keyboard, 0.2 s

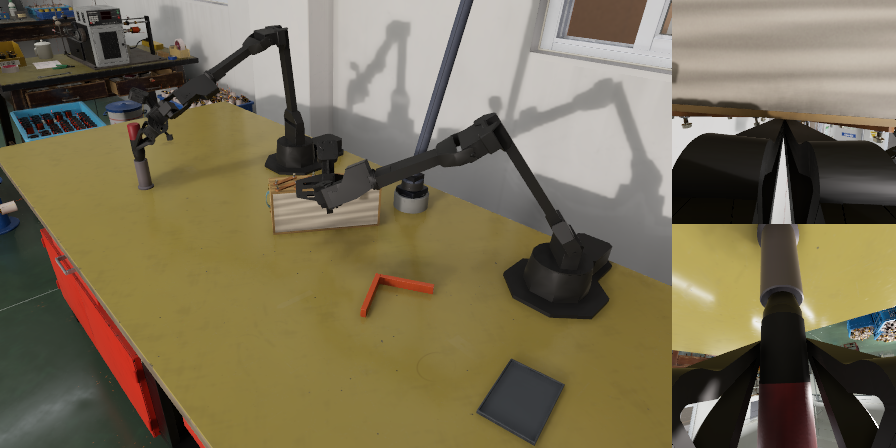R -591 525 1364, -74 66 -13, 16 -1 -99, 36. L -24 529 1114, -9 31 95, -100 1 -10, 0. Camera 664, 0 50 86, 100 -1 0

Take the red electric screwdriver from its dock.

R> x10
